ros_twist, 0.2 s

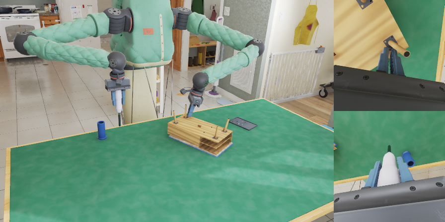R 608 -403 231, 0 0 -100, -1 -100 0, 35. L 621 4 97, -11 -20 -97, -93 35 3, 6. Base. Camera 1829 -773 766, -81 42 -42, 45 89 2

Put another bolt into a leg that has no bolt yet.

right_twist: {linear: {x: 0.000, y: 0.000, z: 0.000}, angular: {x: 0.00, y: 0.00, z: 0.00}}
right_gripper: {position: 0.000}
left_twist: {linear: {x: 0.002, y: 0.000, z: -0.002}, angular: {x: 0.00, y: 0.00, z: 0.00}}
left_gripper: {position: 0.000}
cmd_vel: {linear: {x: 0.000, y: 0.000}, angular: {z: 0.00}}
